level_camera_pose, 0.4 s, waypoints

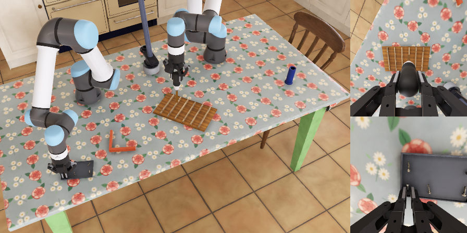R -536 1360 905, -9 100 -2, 98 9 15, 8. L -8 1095 1282, 0 100 -2, -89 1 45, 36. Camera 2151, -1 73 68, 100 1 0
R366840476491600498598509515008 L498774570500600498411501545036

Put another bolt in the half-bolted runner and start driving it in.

R366841476493600498599507515009 L498773570500600498411501545026
